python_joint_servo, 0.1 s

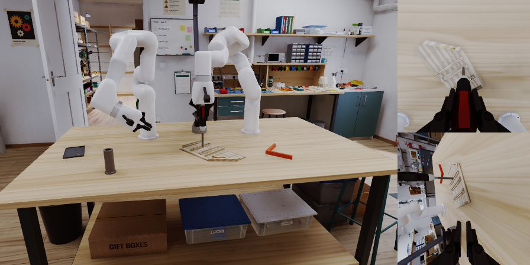R joints 112 7 -150 151 46 84 -67, 321 -327 902, 2 85 -52, 3 -52 -85, 8. L joints -68 -26 106 106 27 68 30, 405 -58 979, 1 0 -100, 0 -100 0, 28. Camera 1562 -283 1245, -94 17 -30, 17 98 0
right.servo_j([1.953, 0.124, -2.614, 2.636, 0.803, 1.471, -1.170])
right.gripper.move(0.008)
left.servo_j([-1.183, -0.461, 1.847, 1.848, 0.470, 1.189, 0.516])
left.gripper.move(0.028)

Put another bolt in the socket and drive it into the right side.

right.servo_j([1.901, 0.204, -2.621, 2.623, 0.742, 1.502, -0.879])
right.gripper.move(0.009)
left.servo_j([-1.182, -0.461, 1.846, 1.846, 0.469, 1.191, 0.518])
left.gripper.move(0.000)
